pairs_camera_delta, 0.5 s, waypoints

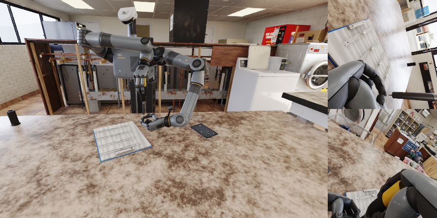R -111 -102 821, -1 94 33, -27 31 -91, 27, tips 17 27 123, 26 70 124, 6 70 124, -14 42 56. L -117 49 884, -71 -39 59, 64 -70 32, 0, tips 17 -40 107, 24 -49 108, 6 -44 70, -13 -41 62. Base. Camera 1245, 2 -92 -38

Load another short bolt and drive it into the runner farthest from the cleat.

R: position x=+0 y=-1 z=+0 grip=-15 thumb thumb_x=+5 thumb_y=+33 thumb_z=-13 index index_x=+0 index_y=-16 index_z=-5 middle middle_x=-1 middle_y=-17 middle_z=-7 ring ring_x=+0 ring_y=+0 ring_z=+0 | L: position x=+0 y=+0 z=+0 rotation rx=-0.1 ry=+0.1 rz=+0.0 thumb thumb_x=+0 thumb_y=+0 thumb_z=+0 index index_x=+0 index_y=+0 index_z=-1 middle middle_x=+0 middle_y=+0 middle_z=+1 ring ring_x=+0 ring_y=+0 ring_z=+0
